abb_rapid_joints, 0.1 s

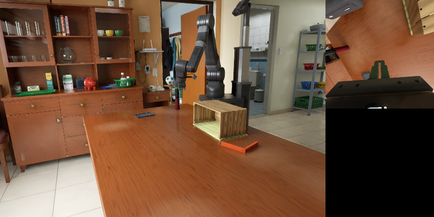R joints -52 38 97 -14 63 -118, 387 235 946, -2 -37 -93, 4 93 -37, 6. Torso joints 483. Base. Camera 626 1699 1210, -7 -97 -23, -100 8 -3
MoveAbsJ [-51.5,37.8,97.5,-13.6,63.3,-118.1], vmax, fine, tool0;
g_MoveTo 6.0;
Set_torso [483.5];
Set_base [0.0,0.0,0.0];

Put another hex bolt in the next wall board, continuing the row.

MoveAbsJ [-54.2,35.7,96.9,-3.3,65.0,-126.6], vmax, fine, tool0;
g_MoveTo 0.0;
Set_base [-0.1,0.1,0.0];
